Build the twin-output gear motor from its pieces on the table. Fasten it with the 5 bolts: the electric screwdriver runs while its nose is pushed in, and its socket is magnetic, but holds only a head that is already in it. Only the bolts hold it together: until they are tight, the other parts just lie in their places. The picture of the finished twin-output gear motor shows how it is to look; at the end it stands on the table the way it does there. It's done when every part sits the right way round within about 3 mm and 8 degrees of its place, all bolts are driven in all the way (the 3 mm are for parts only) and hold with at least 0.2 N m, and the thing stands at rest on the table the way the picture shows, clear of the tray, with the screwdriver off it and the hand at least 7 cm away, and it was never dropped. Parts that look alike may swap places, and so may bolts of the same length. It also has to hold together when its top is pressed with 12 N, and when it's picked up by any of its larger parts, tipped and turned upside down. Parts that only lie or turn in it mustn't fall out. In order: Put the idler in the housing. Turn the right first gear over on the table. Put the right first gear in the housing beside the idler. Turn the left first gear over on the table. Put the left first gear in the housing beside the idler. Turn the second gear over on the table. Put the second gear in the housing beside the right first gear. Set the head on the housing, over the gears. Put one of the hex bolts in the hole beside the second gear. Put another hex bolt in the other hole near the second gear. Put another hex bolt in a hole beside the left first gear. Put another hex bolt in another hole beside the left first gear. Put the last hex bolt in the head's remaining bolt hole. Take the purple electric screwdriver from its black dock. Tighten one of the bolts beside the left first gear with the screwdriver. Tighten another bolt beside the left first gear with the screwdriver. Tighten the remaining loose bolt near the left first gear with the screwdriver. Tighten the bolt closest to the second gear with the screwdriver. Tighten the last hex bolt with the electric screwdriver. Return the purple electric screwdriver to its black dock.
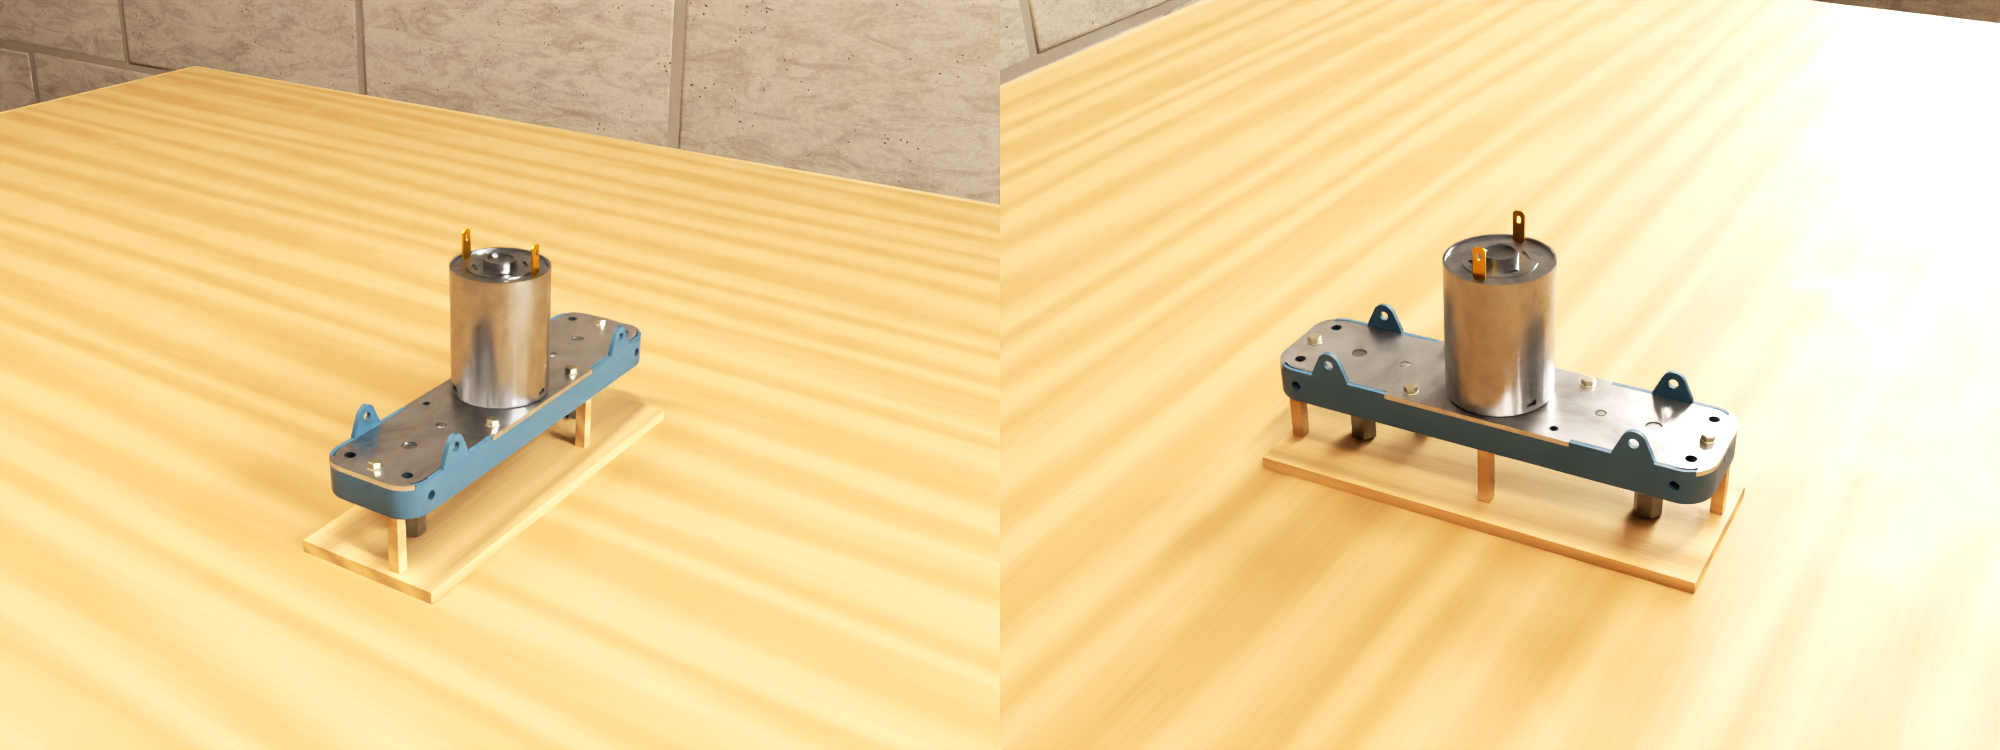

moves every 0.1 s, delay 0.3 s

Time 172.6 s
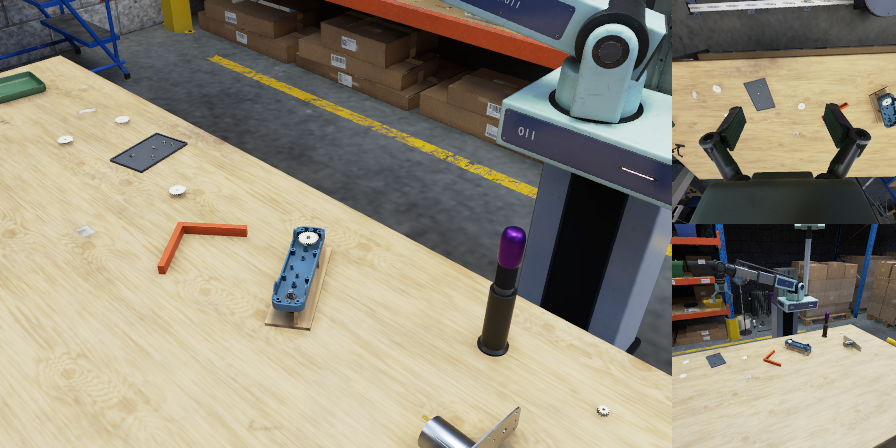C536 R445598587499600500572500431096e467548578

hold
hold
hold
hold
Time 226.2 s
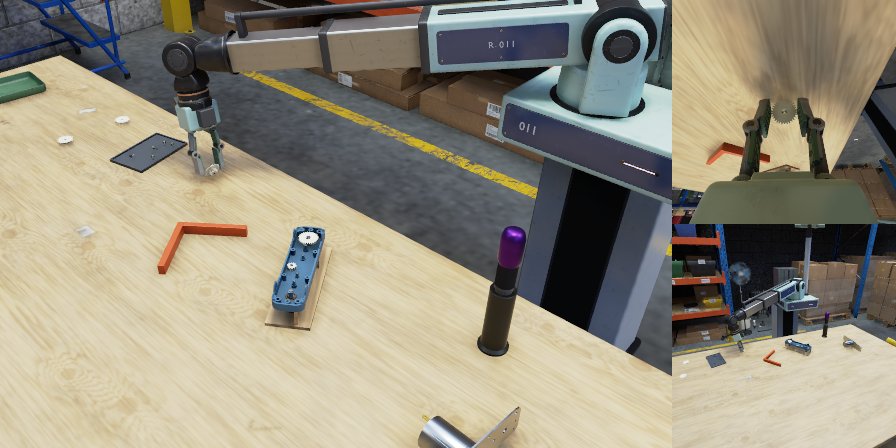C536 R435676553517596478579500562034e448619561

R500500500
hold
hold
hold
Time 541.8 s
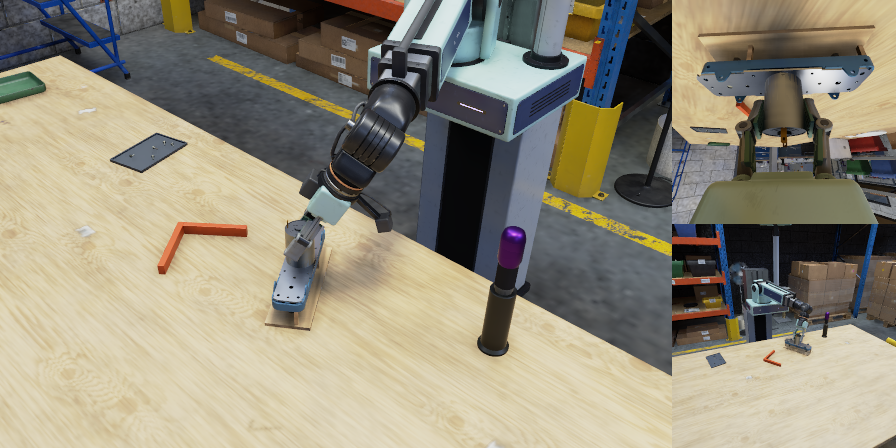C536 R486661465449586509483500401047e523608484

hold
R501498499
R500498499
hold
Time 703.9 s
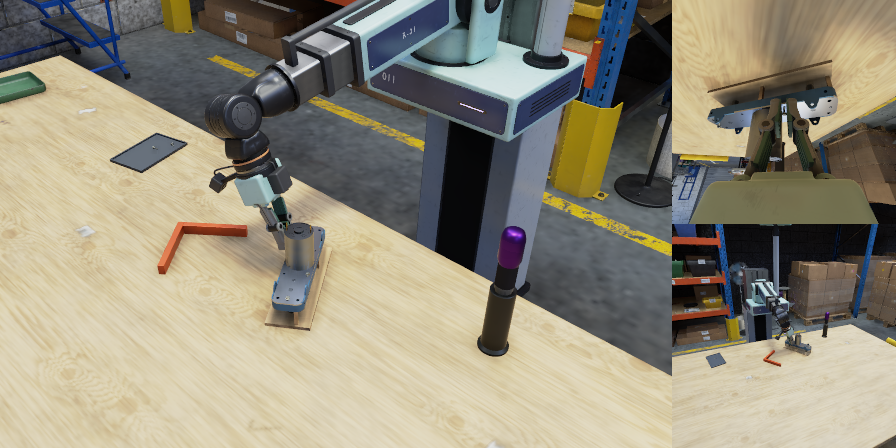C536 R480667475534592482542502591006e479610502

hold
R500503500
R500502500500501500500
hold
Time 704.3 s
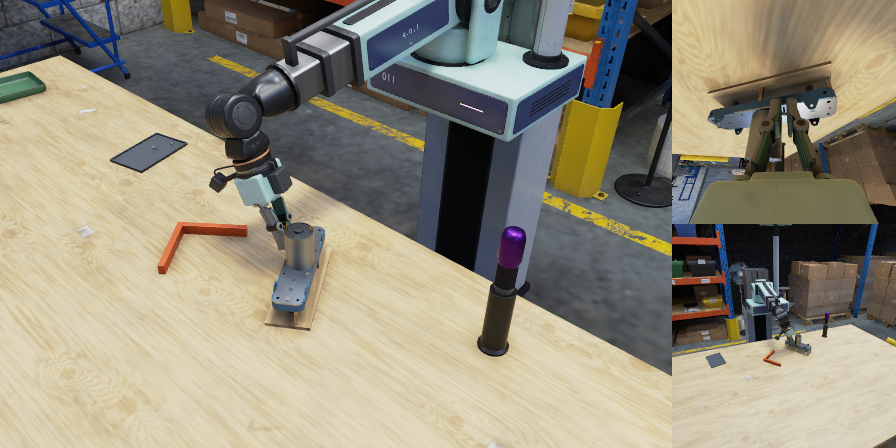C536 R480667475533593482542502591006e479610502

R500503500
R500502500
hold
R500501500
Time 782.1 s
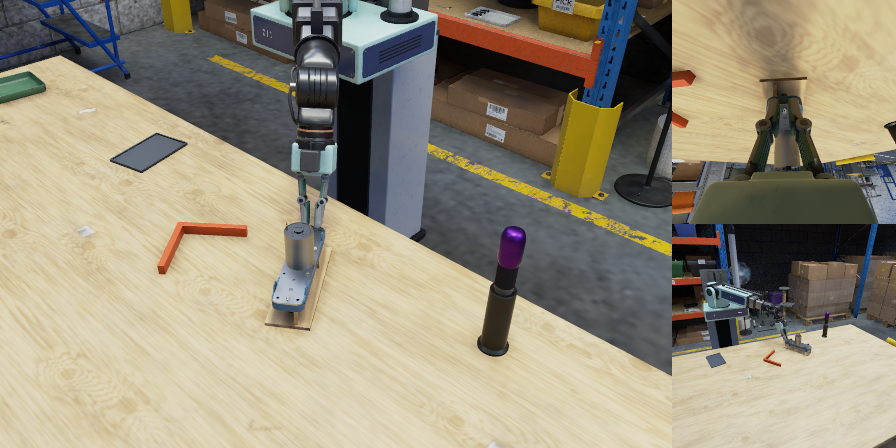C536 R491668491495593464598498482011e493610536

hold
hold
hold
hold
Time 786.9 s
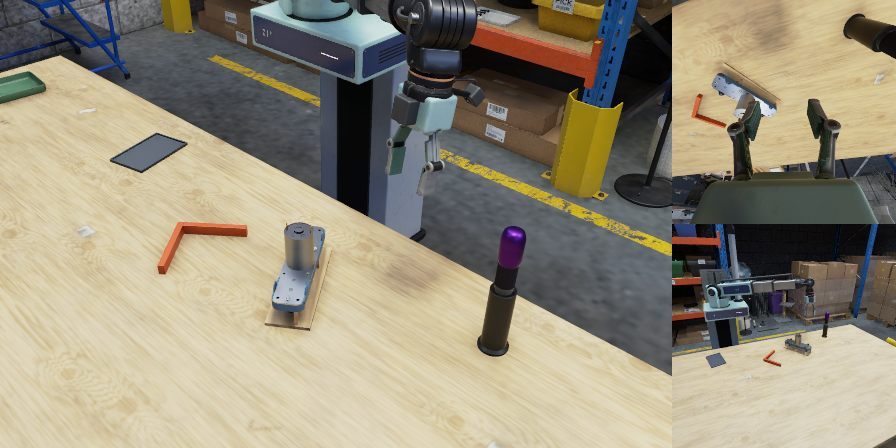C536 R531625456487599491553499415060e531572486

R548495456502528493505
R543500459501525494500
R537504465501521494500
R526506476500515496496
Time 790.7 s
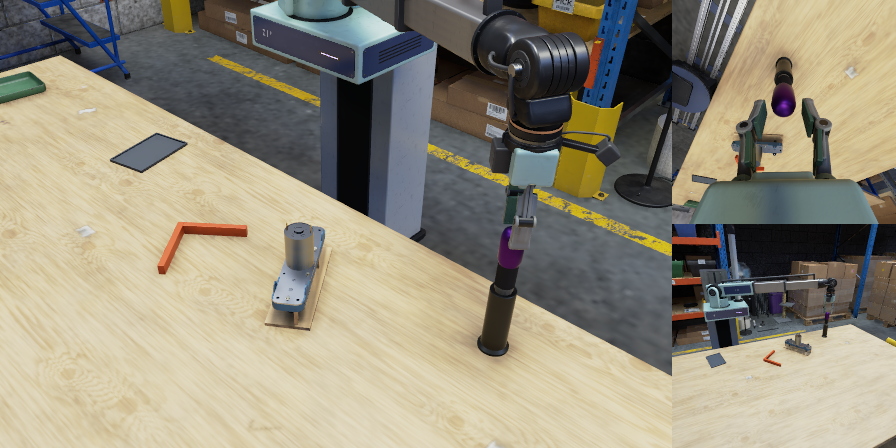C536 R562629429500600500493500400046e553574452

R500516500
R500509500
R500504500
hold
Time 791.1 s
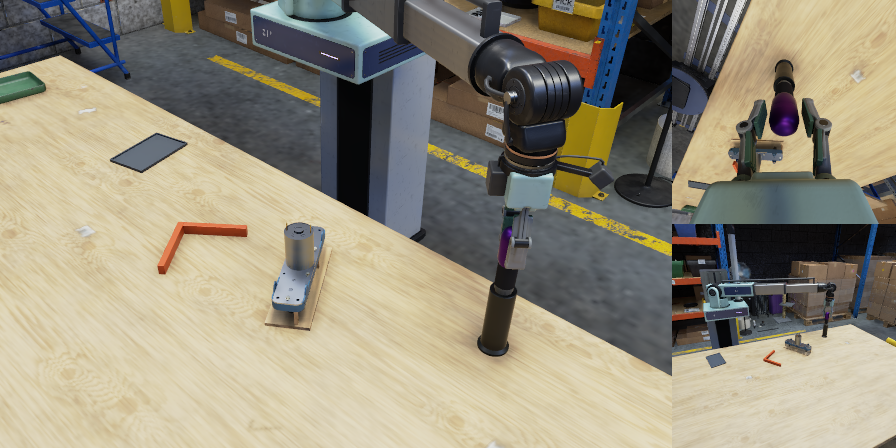C536 R562638429500600500493500400046e553583453

hold
hold
hold
hold
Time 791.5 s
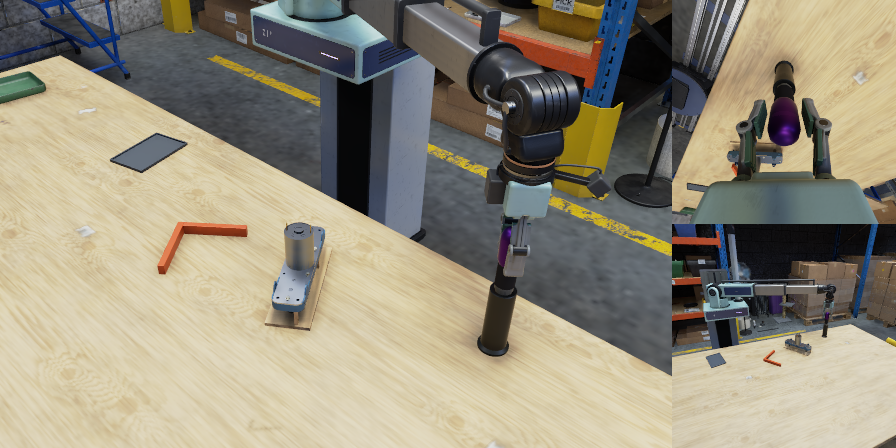C536 R562639429500600500493500400046e553584453

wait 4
R500500500500500500460
R500500500500500500460
R500500500500500500460
R500500500500500500461
hold
hold
hold
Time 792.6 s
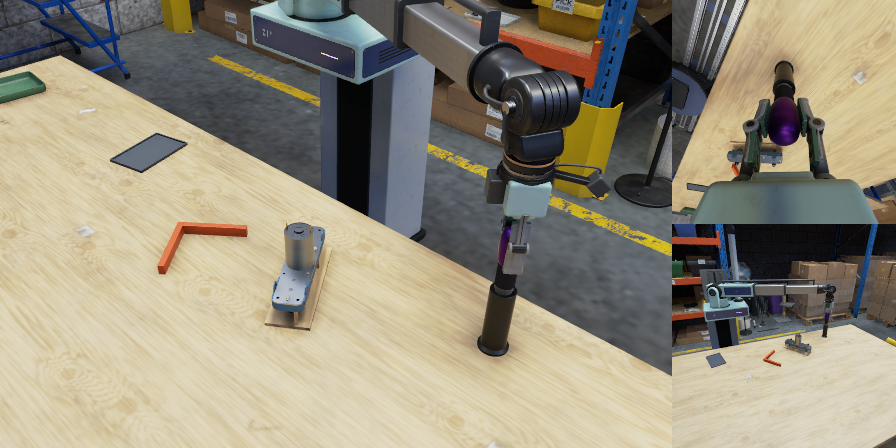C536 R562639429500600500493500400034e553584453

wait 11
R500496500
R500491500
R500479500
R500467500
R499458500
R499453501
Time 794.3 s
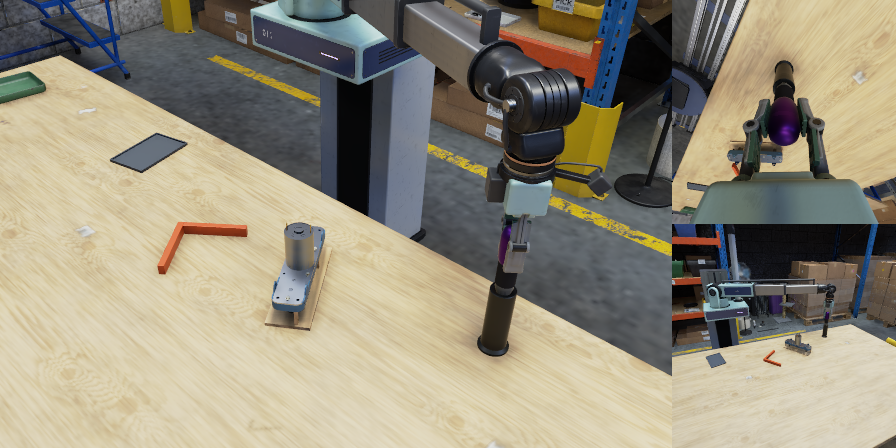C536 R562638429500600500493500400034e553583453

R498450501
R498451500
R493454503
R485460509
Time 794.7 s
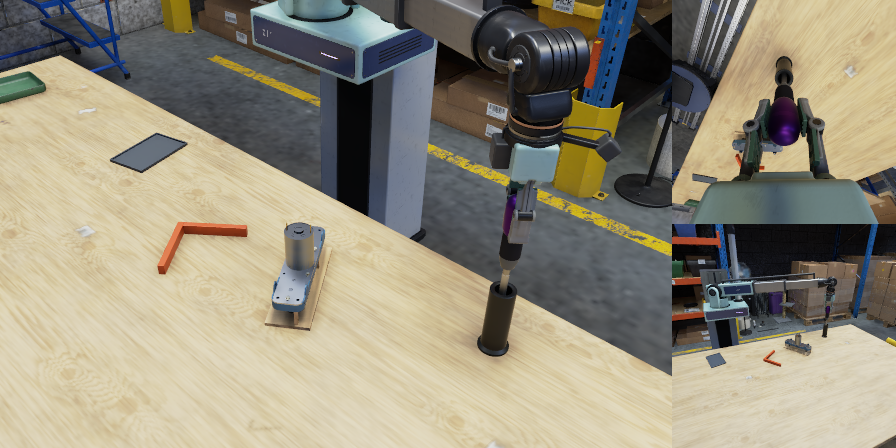C536 R562624429500600500493500400034e553572452

R471470518500501500500
R458481526500502500500
R449491531500503500500
R444498534
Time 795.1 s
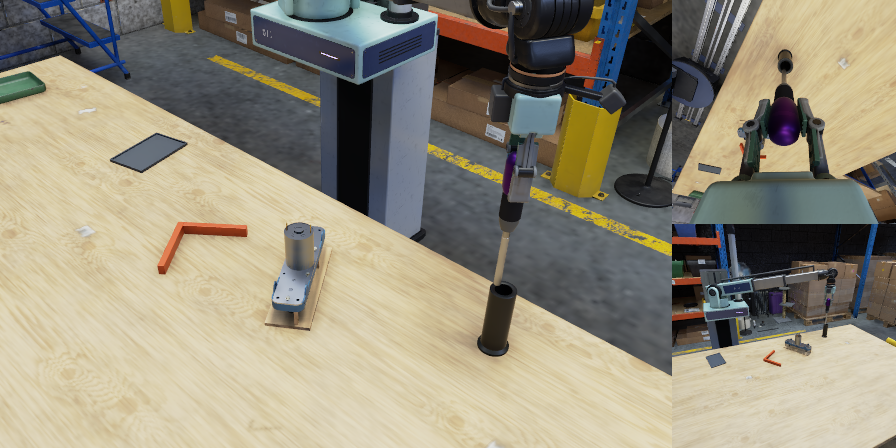C536 R558609431500600500493500400034e551558453

R442503536500502500500
R441506536500503501500
R441508536
R441509536500503501500
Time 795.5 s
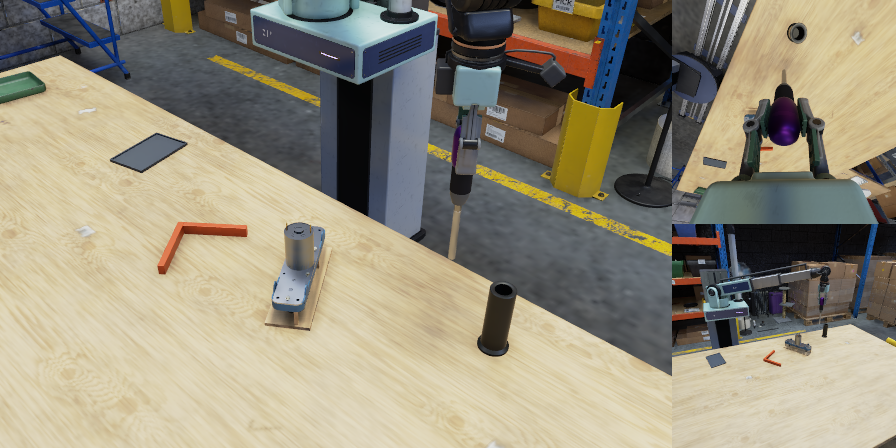C536 R541606441501600500490500400034e537554463

R442510536501503500500
R442512536
R444516536500502500500
R445519536500502500500
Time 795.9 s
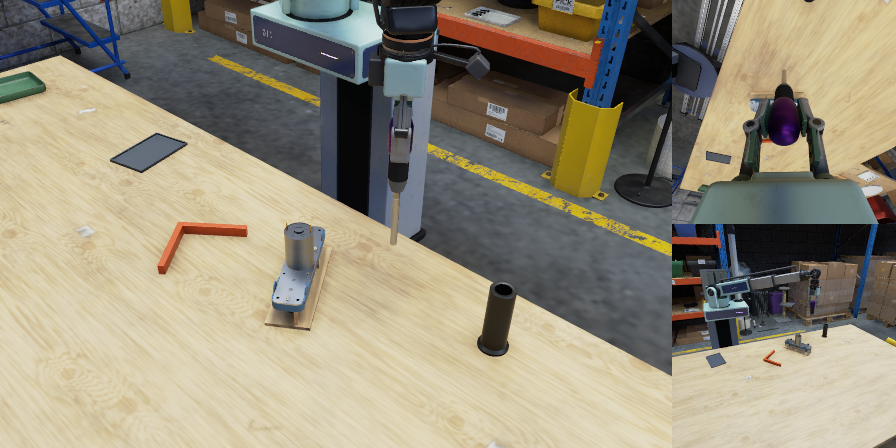C536 R521609453500600500487500401034e519557476

R451522532500503501500
R459523525
R471521516
R482516510
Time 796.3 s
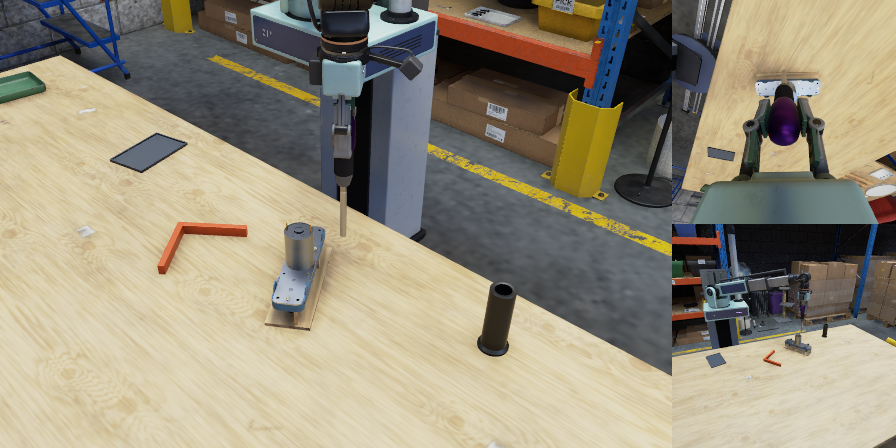C536 R502615466501600500485500401034e502562489

R491510505
hold
hold
hold
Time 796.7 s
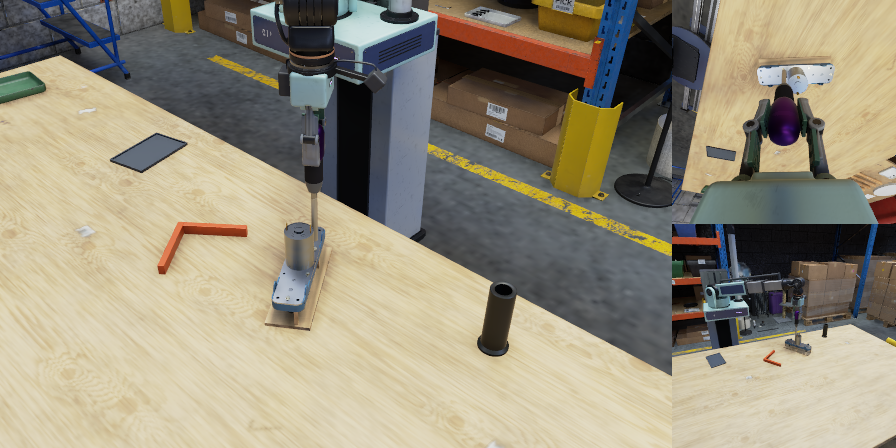C536 R493622471500600500483500401034e492569496

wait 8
R500500500
R500502501500500499500
R500504502499500498500
R500505502
R500505502499500498500
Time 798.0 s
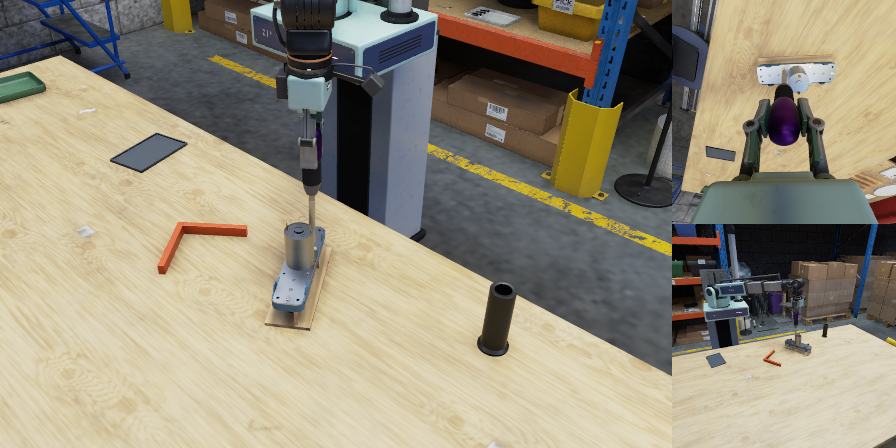C536 R492623472500600500483500401034e492570496

hold
hold
hold
hold
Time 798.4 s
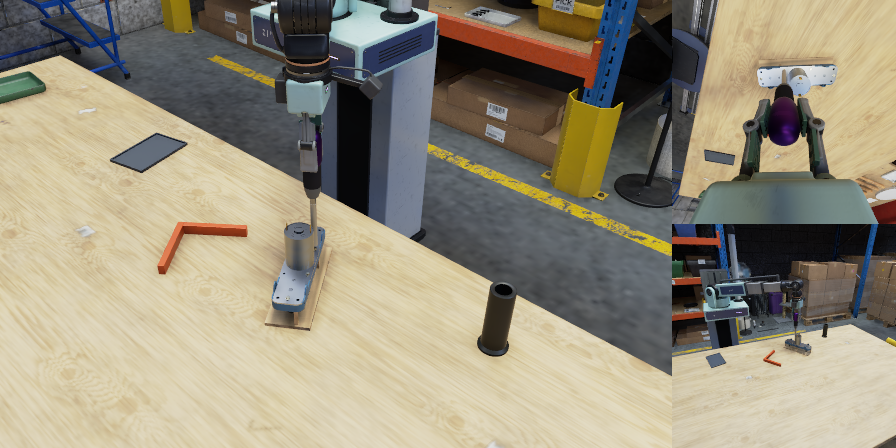C536 R492625472502600499483500401034e491571497

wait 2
R500500500
R500502500
R500504500
R500505500
R500506501
R500507501
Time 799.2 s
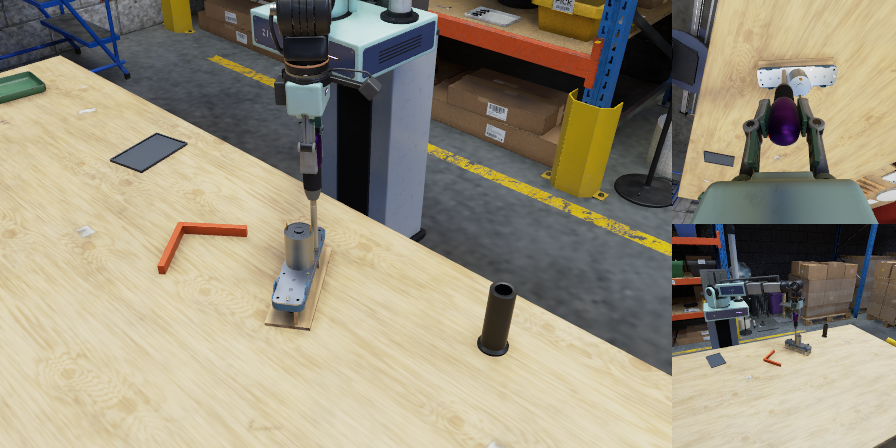C536 R492626472503600499483500401034e490572498

hold
hold
hold
hold
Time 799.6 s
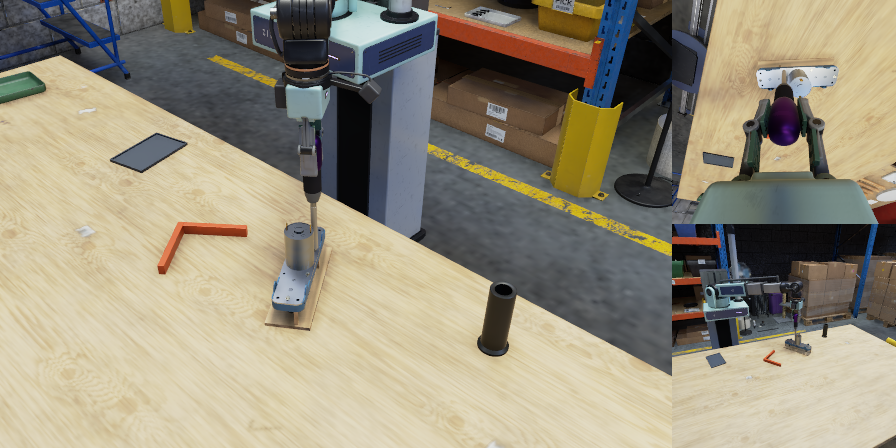C536 R492627472502600499483499401034e490573498

R500504500
R500505500
hold
hold
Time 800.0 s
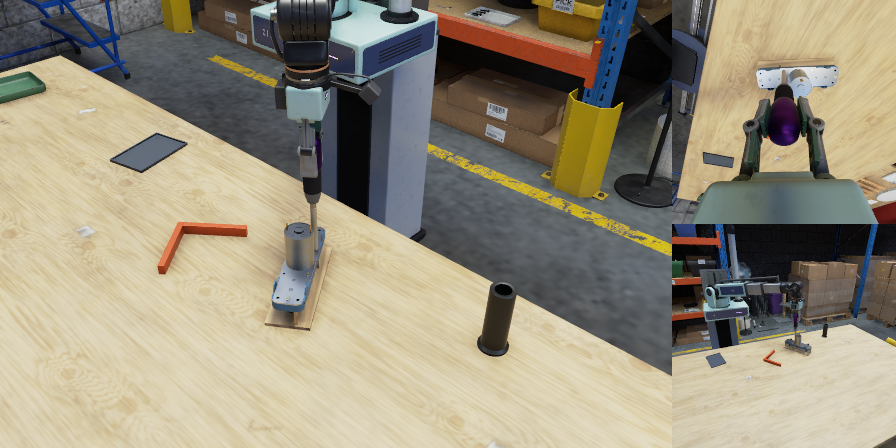C536 R492627472502600499483499401034e490574498

R500504500
R500505500
hold
hold
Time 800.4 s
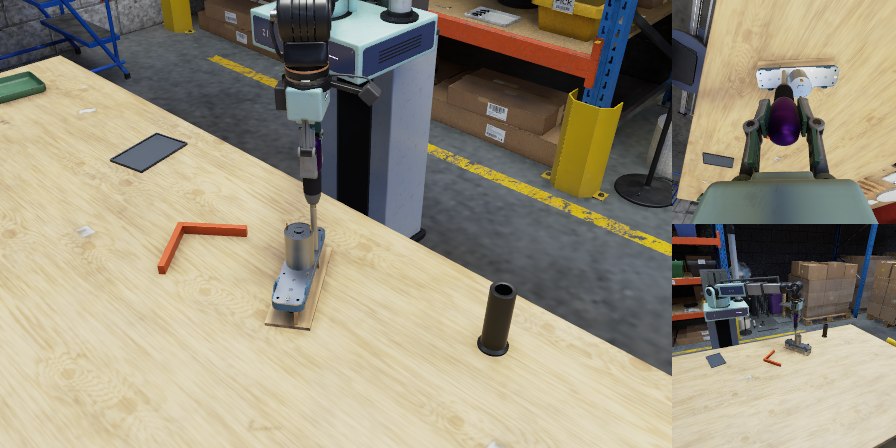C536 R492628472502600499483499401034e490574498

R500505500
hold
hold
hold
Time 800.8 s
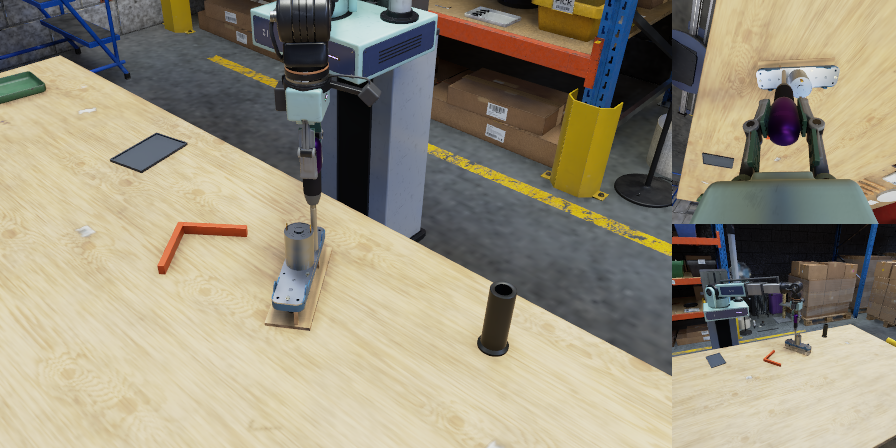C536 R492628472502600499483499401034e490574498

R501505500
hold
hold
R500505500
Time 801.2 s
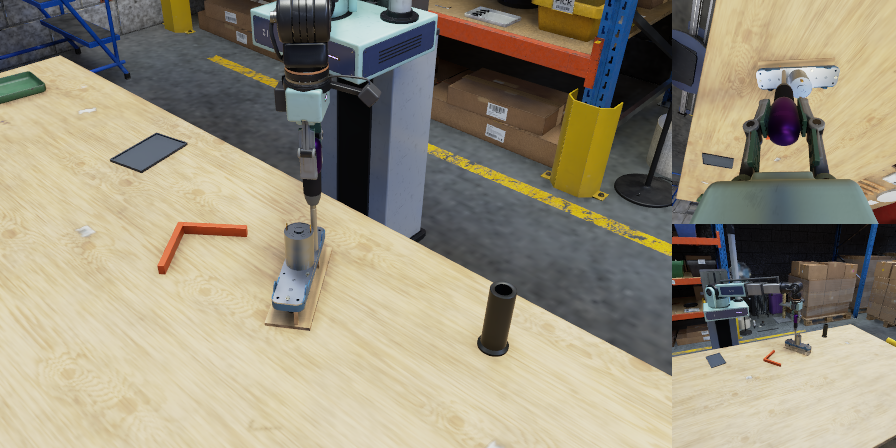C536 R492628472502600499483499401034e490574498

hold
R500506500
hold
R500505500
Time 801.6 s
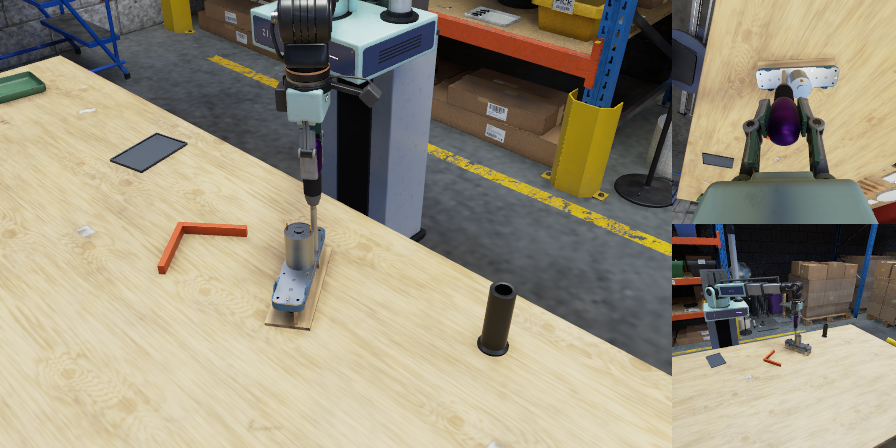C536 R492628472502600499483499401034e491575498

hold
hold
R500505500
hold
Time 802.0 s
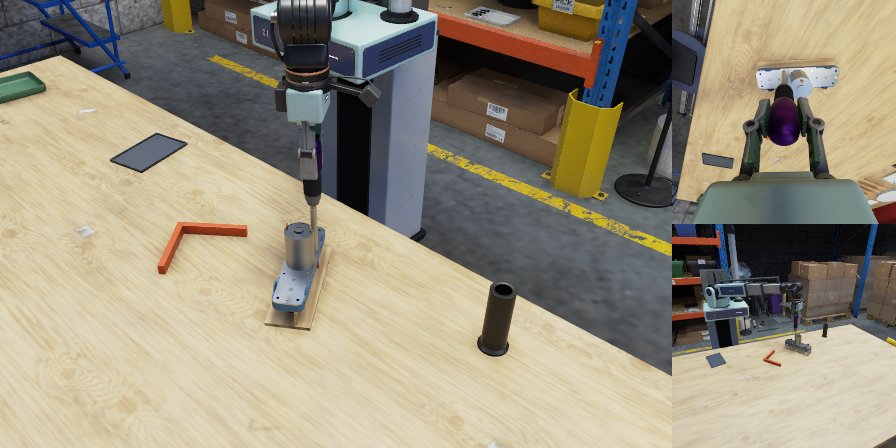C536 R492628472502600499483499401034e490575498

hold
R500506500
hold
R500505500
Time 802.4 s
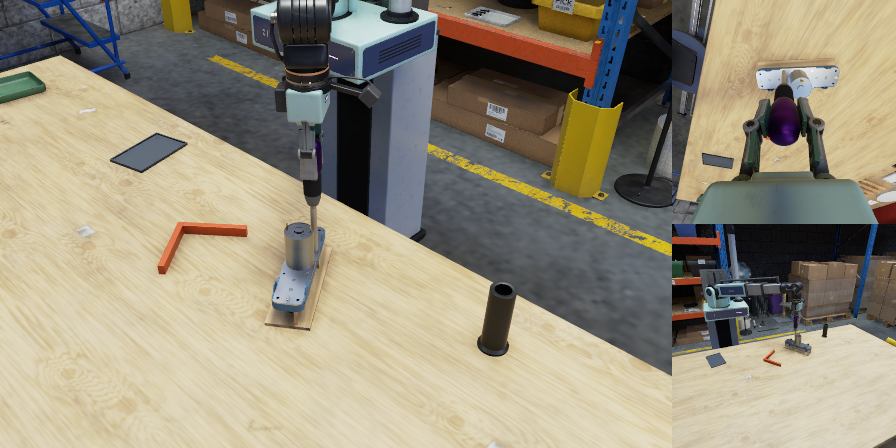C536 R492629472502600499483499401034e490575498

hold
hold
hold
R500505500
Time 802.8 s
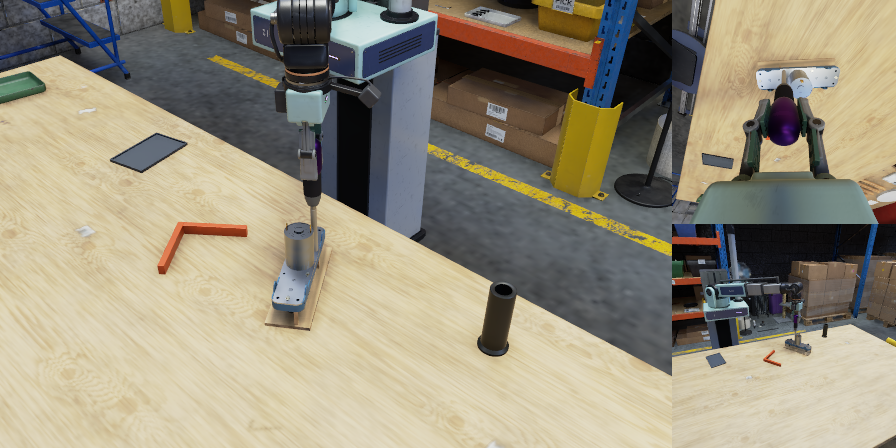C536 R492629472502600499483499401034e490575498

hold
hold
R500506500
hold
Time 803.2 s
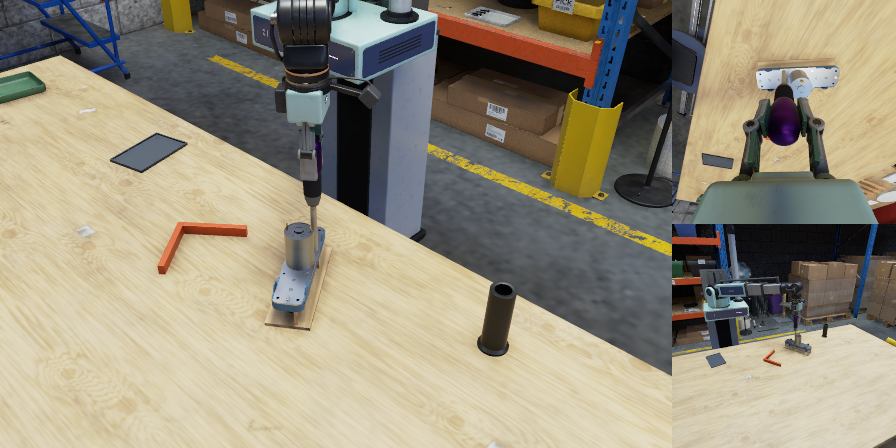C536 R492629472502600499483499401034e490575498

R500505499
hold
hold
R500505500
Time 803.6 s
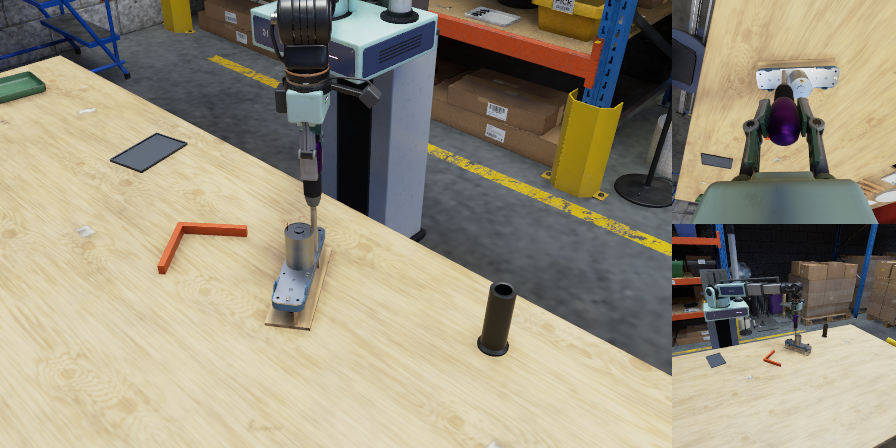C536 R492629473502600499483499401034e490575498

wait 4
R500503500
R500500500
R500497500
R500495500
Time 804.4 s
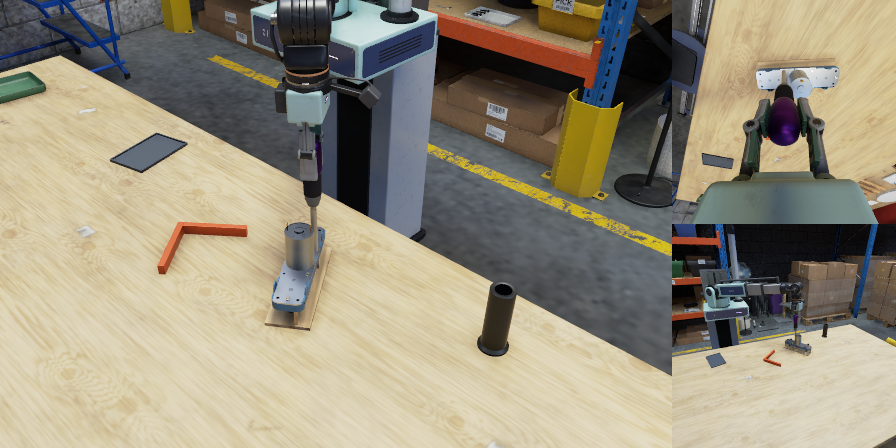C536 R492629472502600499483499401034e490575498

R500494500
R500493500
R500493500
R500496500
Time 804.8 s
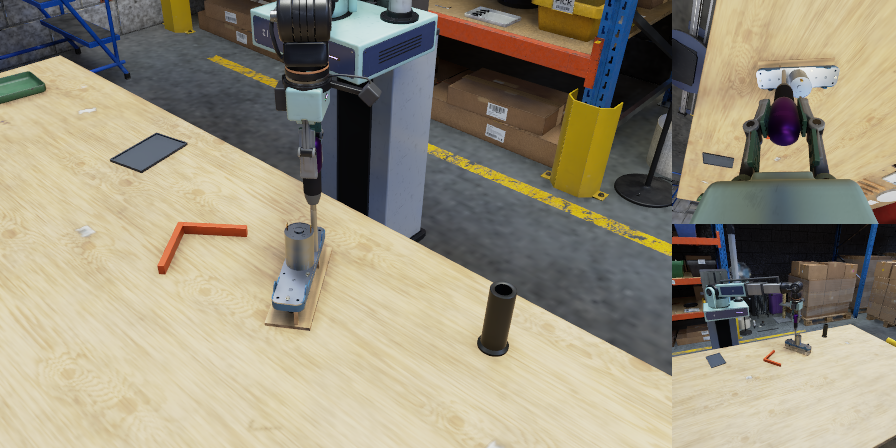C536 R492628472502600499483500401034e490574498

R500498500
hold
hold
hold
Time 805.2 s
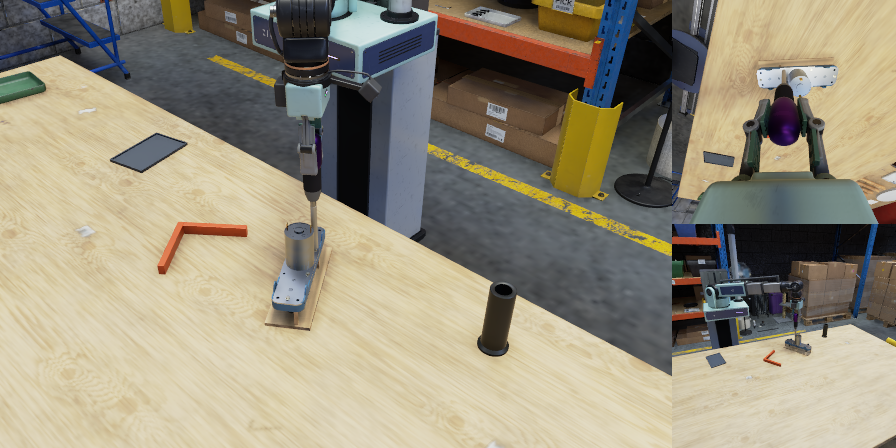C536 R492626472503600499483500401034e490573498

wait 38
R500497500
R500495501
R494494504500501500500
R487494506
R479496506
R475498504
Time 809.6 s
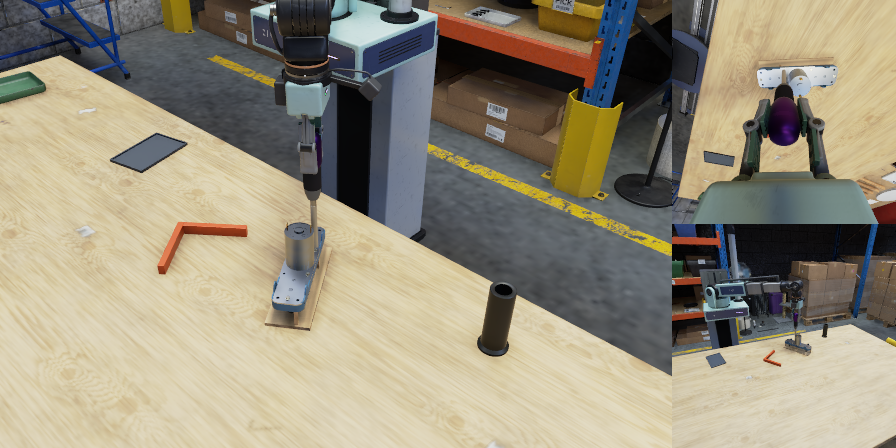C536 R492626472503600499483500401034e490572498

R479501501
R487503499
R494502499
hold
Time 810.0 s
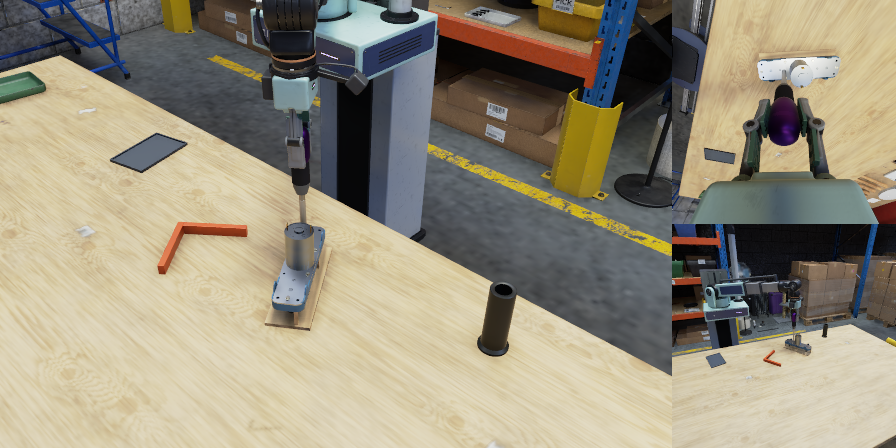C536 R486624474503600499482500402034e485571500

hold
hold
hold
hold
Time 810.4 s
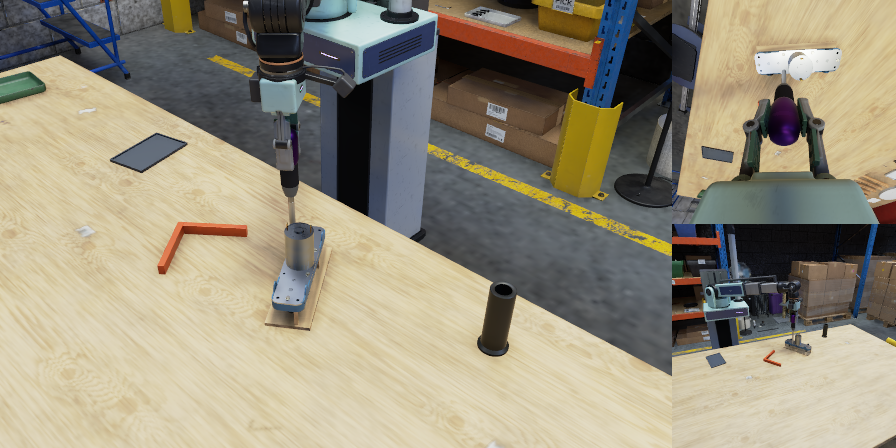C536 R483625474503600499482500402034e483572499

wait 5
R500500500
R500502500
R500504500
R500505500
R500506500
R500506500
R500507500
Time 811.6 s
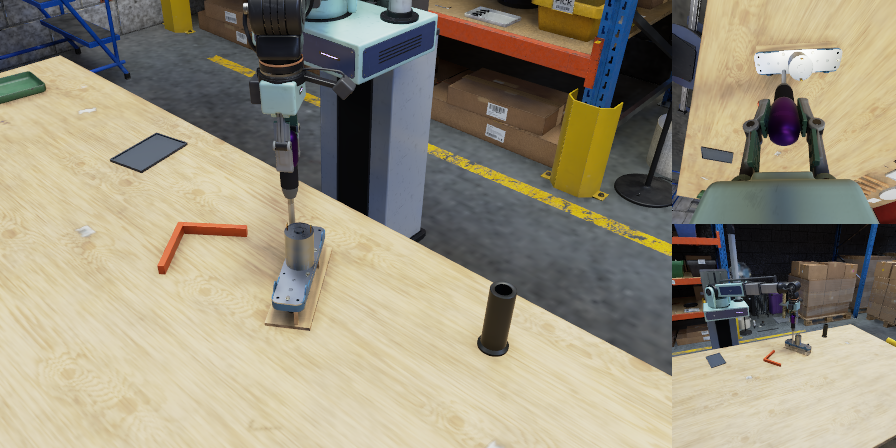C536 R483626474502600499482500402034e483572499

R500505500
R500504500501500500500
hold
hold
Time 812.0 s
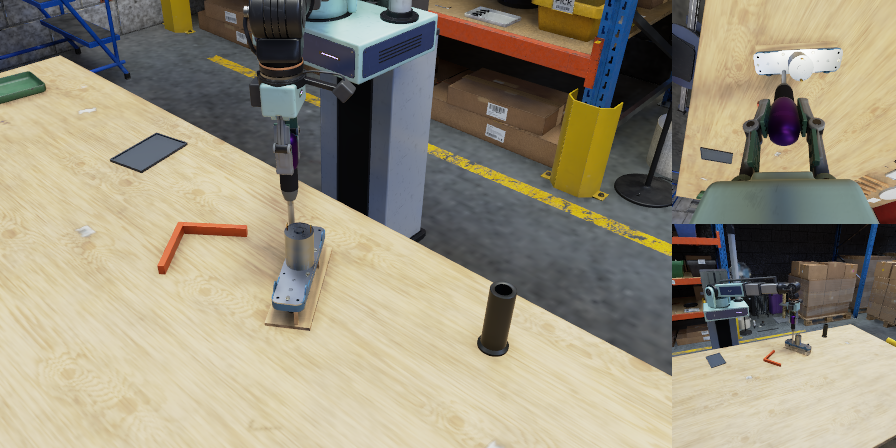C536 R483627474502600499482499402034e483573499

R501505500
hold
R500505501
hold
